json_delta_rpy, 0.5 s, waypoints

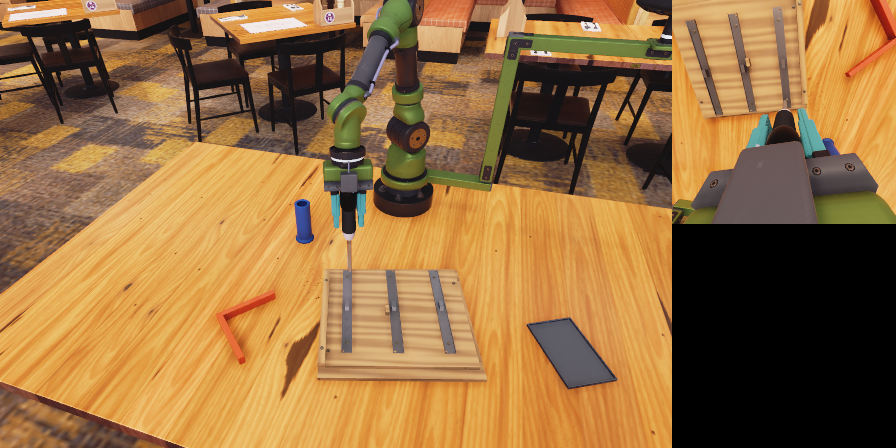R 370 -50 184, 18 7 -98, 36 -93 0, 39. Camera 1059 164 720, -75 -26 -60, -31 95 -2

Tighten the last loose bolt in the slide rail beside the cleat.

{"arm": {"position": {"x": 2.3, "y": -3.5, "z": -1.1}, "rotation": {"roll": -0.1, "pitch": -0.1, "yaw": -0.2}, "grip": 0.31}}
